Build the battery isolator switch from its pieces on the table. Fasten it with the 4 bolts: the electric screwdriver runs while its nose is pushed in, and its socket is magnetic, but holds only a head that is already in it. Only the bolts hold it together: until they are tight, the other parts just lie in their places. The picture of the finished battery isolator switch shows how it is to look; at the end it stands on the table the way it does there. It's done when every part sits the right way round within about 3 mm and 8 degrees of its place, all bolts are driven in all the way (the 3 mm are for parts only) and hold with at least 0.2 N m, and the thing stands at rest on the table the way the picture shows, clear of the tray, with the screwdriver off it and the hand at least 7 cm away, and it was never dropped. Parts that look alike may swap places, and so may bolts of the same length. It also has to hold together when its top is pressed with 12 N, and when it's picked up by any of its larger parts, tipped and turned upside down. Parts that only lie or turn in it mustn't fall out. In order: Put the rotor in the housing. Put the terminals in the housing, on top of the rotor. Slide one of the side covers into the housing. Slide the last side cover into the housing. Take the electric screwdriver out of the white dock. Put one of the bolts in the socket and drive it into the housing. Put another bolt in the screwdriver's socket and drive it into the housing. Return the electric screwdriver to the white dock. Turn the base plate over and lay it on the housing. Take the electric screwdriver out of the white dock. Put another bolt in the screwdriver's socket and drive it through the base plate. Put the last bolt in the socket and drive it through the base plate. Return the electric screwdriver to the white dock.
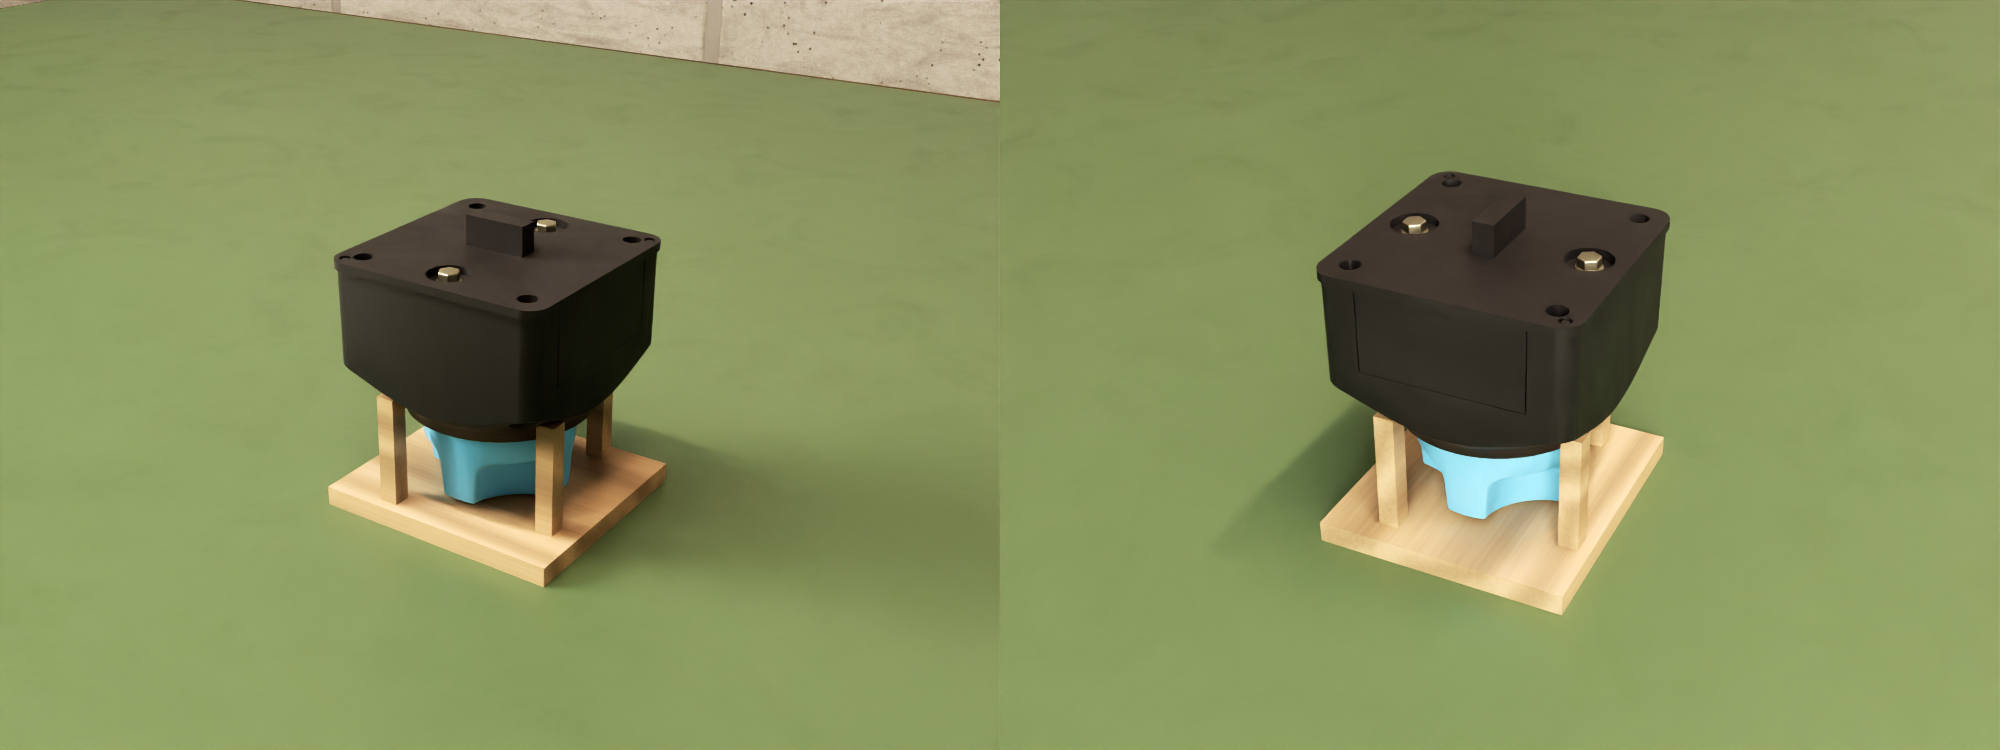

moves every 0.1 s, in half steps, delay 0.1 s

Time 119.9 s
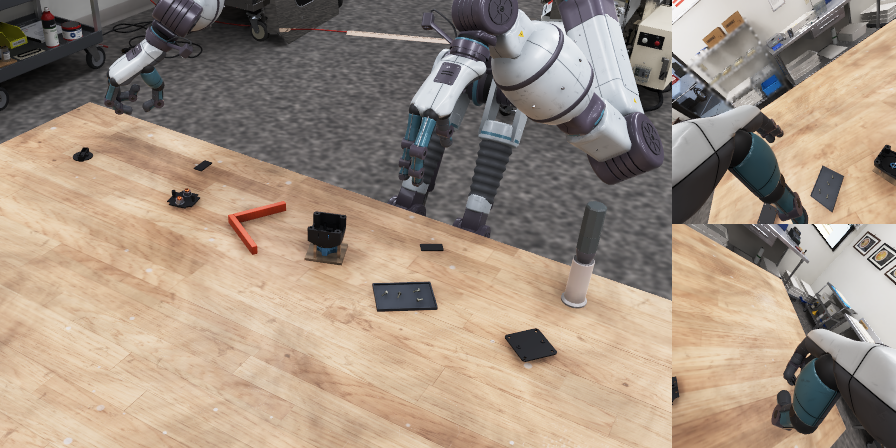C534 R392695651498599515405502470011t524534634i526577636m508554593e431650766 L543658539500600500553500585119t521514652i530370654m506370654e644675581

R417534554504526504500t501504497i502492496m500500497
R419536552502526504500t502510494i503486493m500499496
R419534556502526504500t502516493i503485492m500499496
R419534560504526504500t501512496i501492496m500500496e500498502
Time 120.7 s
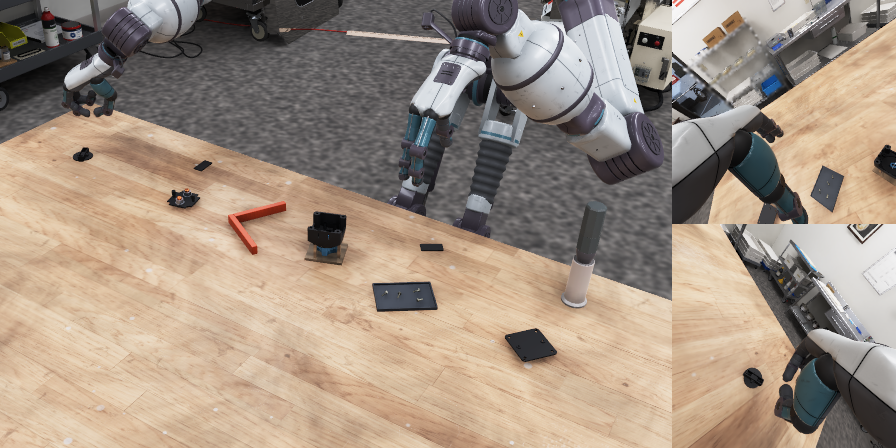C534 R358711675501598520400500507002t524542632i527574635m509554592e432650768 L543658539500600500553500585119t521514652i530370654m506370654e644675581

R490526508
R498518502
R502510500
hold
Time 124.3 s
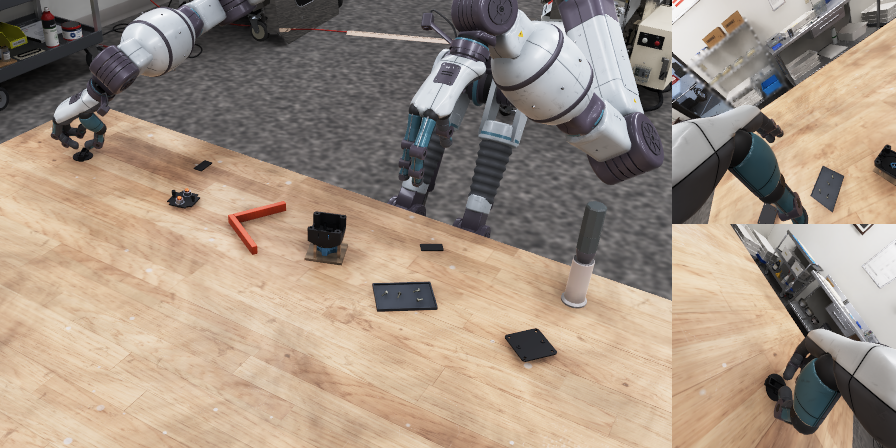C534 R352729668501598521401499511004t524541633i527576635m509554593e434662754 L543658539500600500553500585119t521514652i530370654m506370654e644675581

R500514500
R500514500
R500510500
R500506500
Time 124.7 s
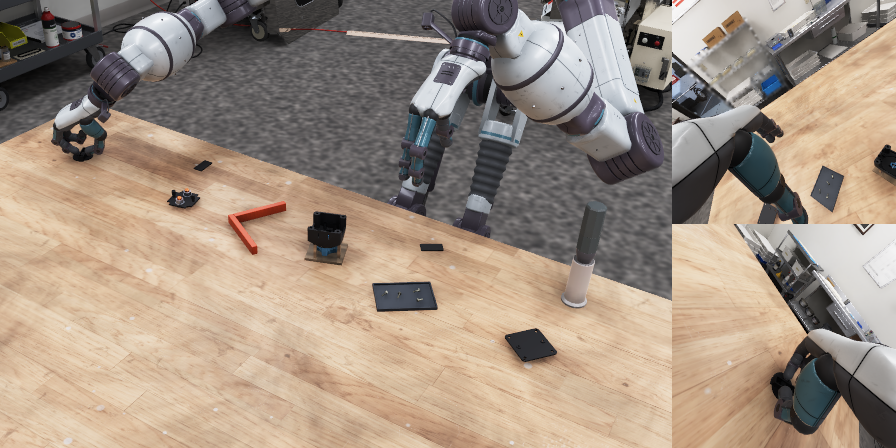C534 R352732667501598521401499511004t524541633i527576635m509554593e435663753 L543658539500600500553500585119t521514652i530370654m506370654e644675581

R502506500
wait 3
Ri500500501
hold
R500502500
R500498500
hold
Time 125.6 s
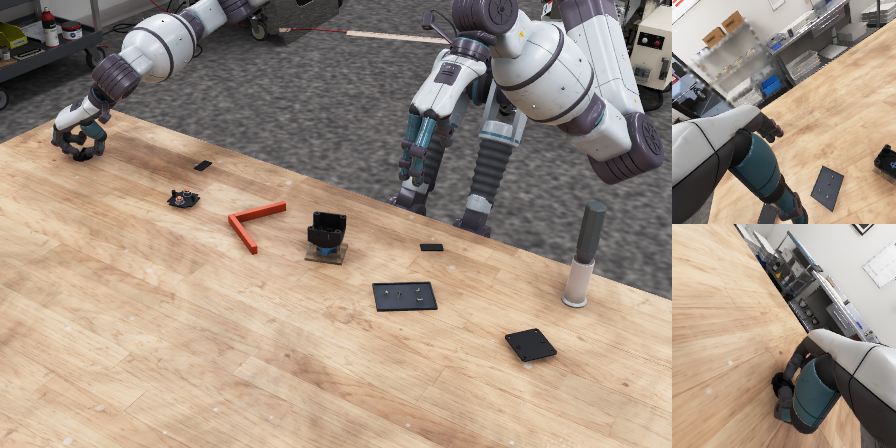C534 R352732667501598521401498511004t524541633i527576635m509554593e435664753 L543658539500600500553500585119t521514652i530370654m506370654e644675581

R500498500
R500498502t500501500i500498500
Rt500505500i500495500
hold
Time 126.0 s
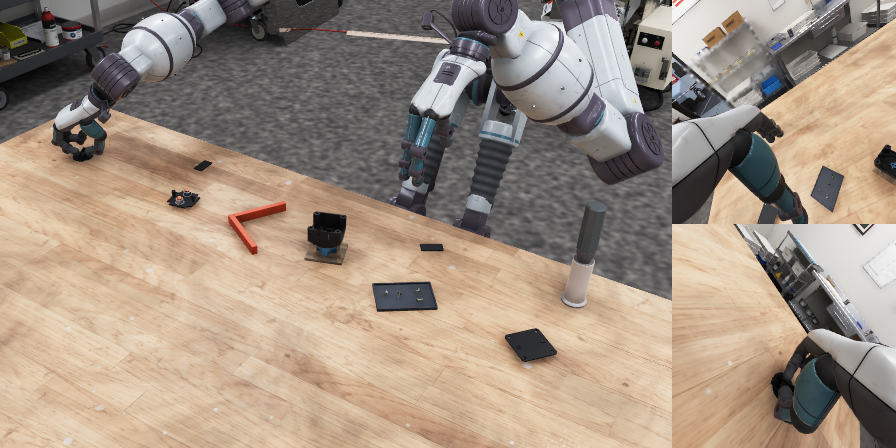C534 R352732667501598521401498511003t524541633i527575636m509554593e435663753 L543658539500600500553500585119t521514652i530370654m506370654e644675581

Rt500504500i501495500
Rt500499500i500499500
Rt501502498i501497498m500500499
Ri501496497m500500496
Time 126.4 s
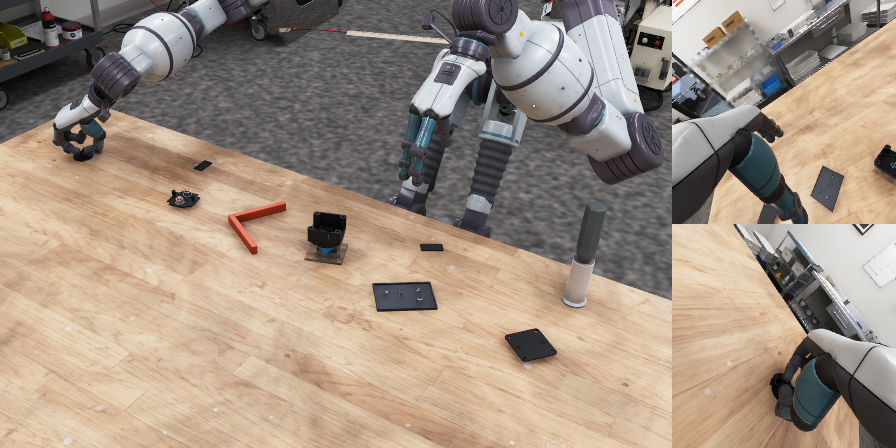C534 R352732667501598521401498511000t524544634i527572636m509554593e435663754 L543658539500600500553500585119t521514652i530370654m506370654e644675581

Rt501504498i501496498
Ri501495498m500500496
Rt501505498m500500496
Rt501506498i501494498m500500496
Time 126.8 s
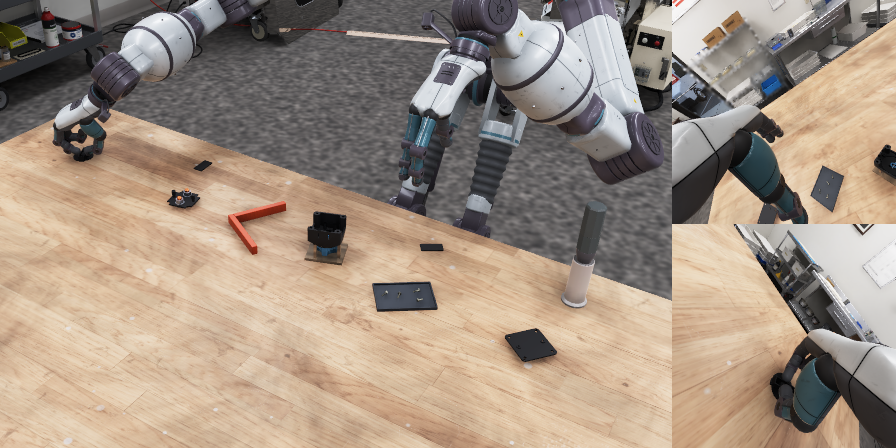C534 R352732667501598521401499511000t524543633i527572636m509554589e435663754 L543658539500600500553500585119t521514652i530370654m506370654e644675581

Ri501494497m500500496
Rt501507497i501493497m500500496
R500500500t501508497m500500496
R500496500m500500496
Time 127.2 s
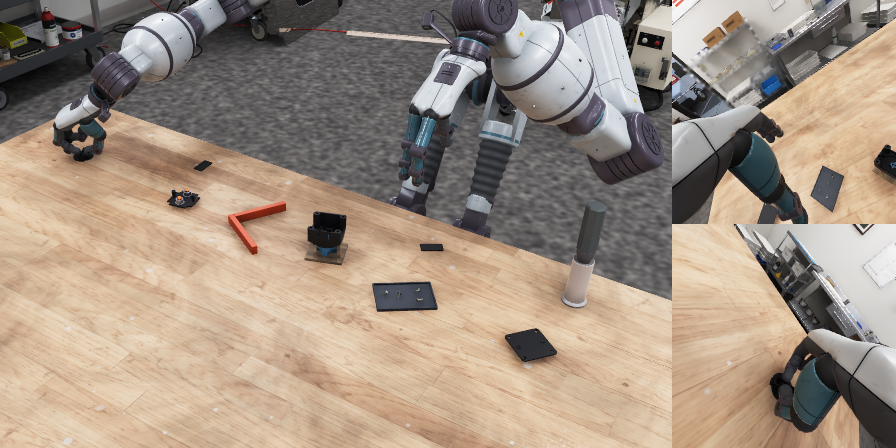C534 R352732667501598521401498511000t524544633i528572636m509554583e435663754 L543658539500600500553500585119t521514652i530370654m506370654e644675581

R500490500i501492496m500501497
R500480500m500501498
R500472500m500501498
R500470500
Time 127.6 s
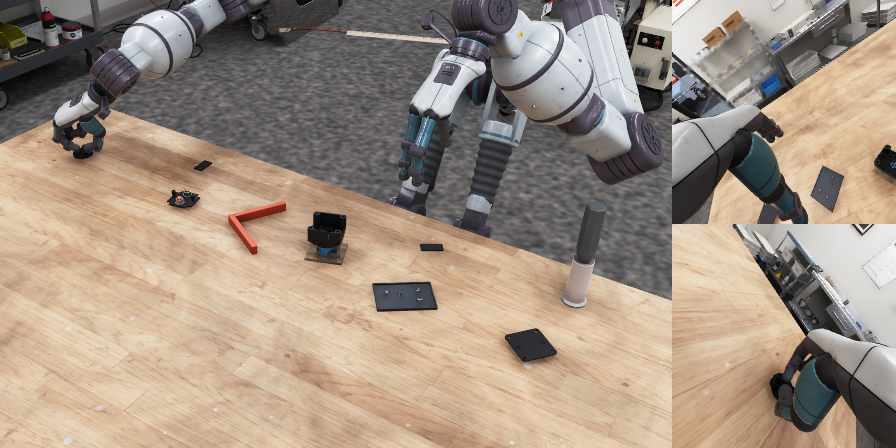C534 R352729667501598521401498511000t524544634i527572636m509555580e434663754 L543658539500600500553500585119t521514652i530370654m506370654e644675581

R500474500
R500482500
R498490500
hold
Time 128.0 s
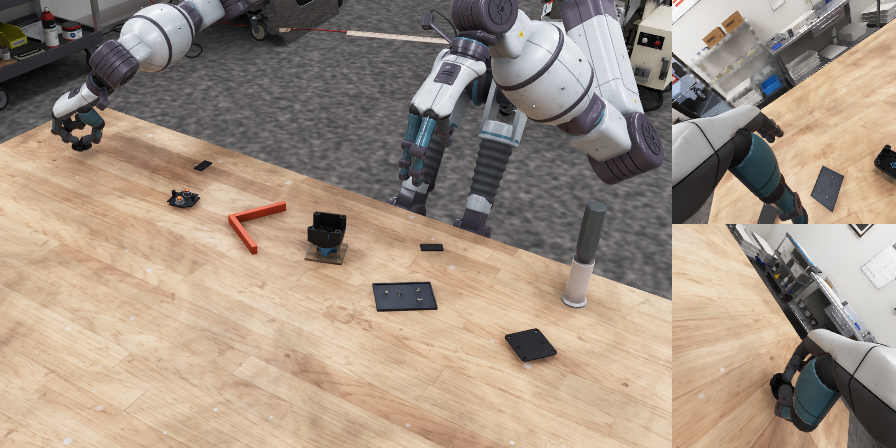C534 R352724667501598521401498511000t524544634i527572636m509555579e433661755 L543658539500600500553500585119t521514652i530370654m506370654e644675581

hold
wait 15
R500498500
R500492500 L502496502
R502484498 L504496504
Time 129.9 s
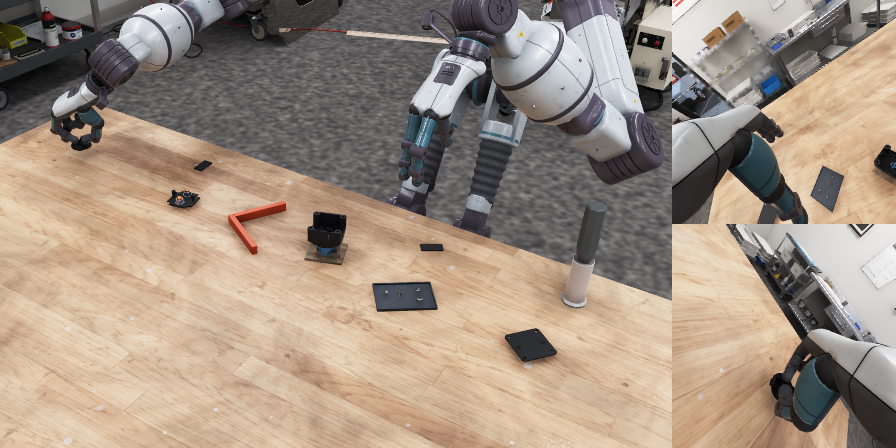C534 R352724667501598521401499511000t524544634i527572636m509555579e433661755 L543658539500600500553500585119t521514652i530370654m506370654e644675581

R510476494 L512502510500502500500
R520470488 L520518518500506500500
R538466477 L533540529500508500500
R553464467500502500500 L545560539500508500500
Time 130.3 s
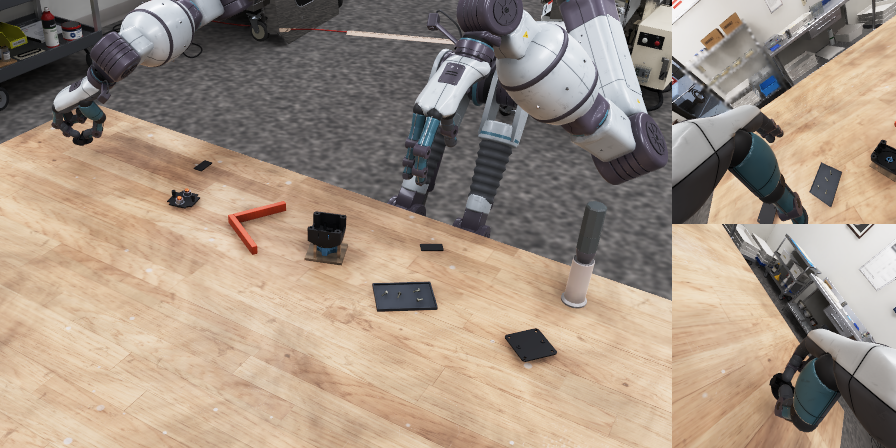C534 R354720666501598521401498511000t524544634i527572636m509555579e433660755 L545658541500600500554500584119t521514652i530370654m506370654e646676582

R571470456e500508484 L553574545500510500500
R581472450502502500500 L555582549500512500500
R585476448502502500500 L553584549502512500500
R583474446 L549580547502510500500
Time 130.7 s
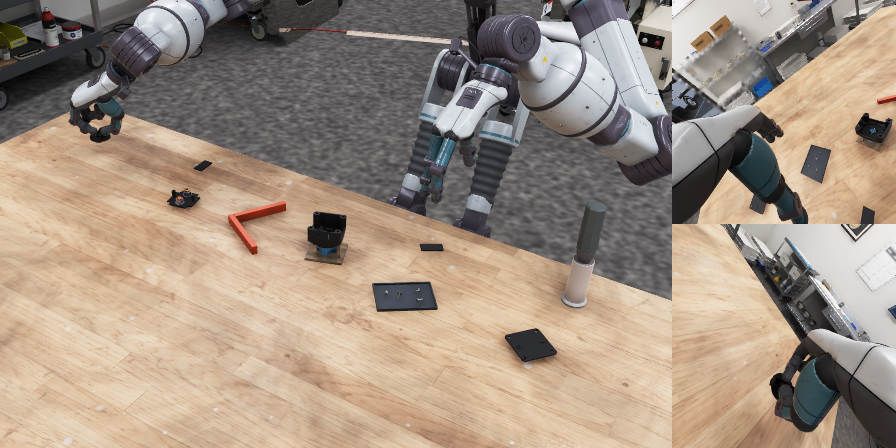C534 R369712657500598520401498512000t524544634i527572636m509555579e433661753 L556675551500600499561500579119t521514652i530370654m506370654e663682593

R583476448502504498500e505520460 L543568537502508500500
R585476448 L535556529500508500500
R585478448502504498500 L524538519500506500500
R583478448 L516526514
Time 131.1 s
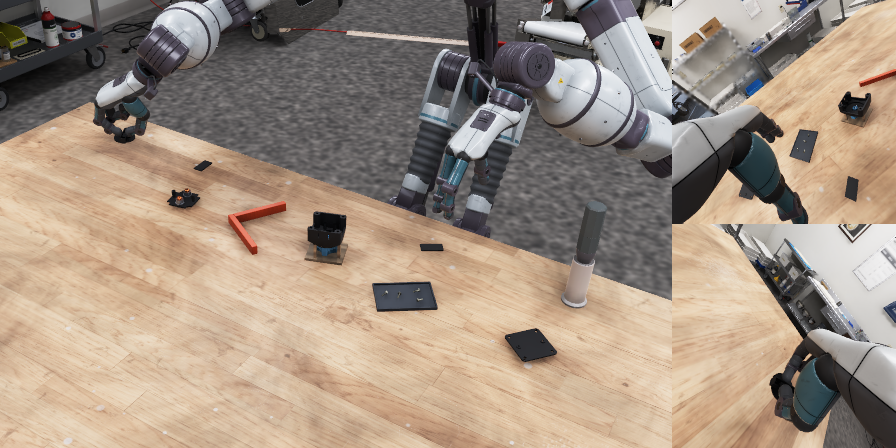C534 R384708648501598521401498514000t524544634i527572636m509555579e434665745 L564687558500600500565500576119t521514652i530370654m506370654e679685606

R575480454e507516452 L508512506502502500500
R567482459e477468462
R561484461500502498500e451418469
R559484463e443398465
